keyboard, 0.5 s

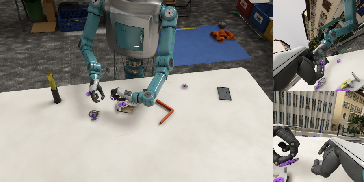R -167 1035 893, 46 72 -52, -42 -34 -84, 11, tips 17 28 106, 18 65 107, 7 44 69. L -97 1024 918, -66 73 20, 72 68 -13, 0, tips 18 -38 106, 20 -52 108, 6 -44 67. Base. Camera 1876, 3 72 69, 100 -4 0

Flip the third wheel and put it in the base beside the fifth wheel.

R> d7 f3 s2 k3 q7 j18 x1 thumb 0 1 1 index 0 0 1 middle -1 0 5 L> d13 f4 w5 k11 e10 l1
